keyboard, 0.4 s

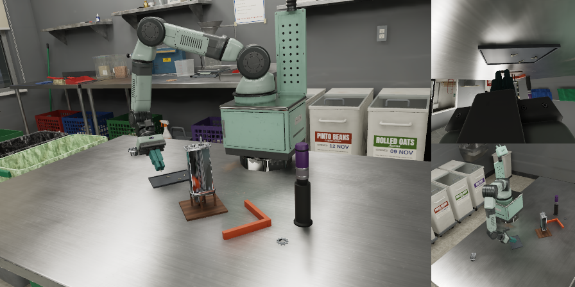R -237 425 1165, 35 65 -67, 85 8 52, 6. Camera 480, -3 29 96, 100 9 0

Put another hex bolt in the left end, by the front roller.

> d20 r27 s29 k5 q18 j14 x6
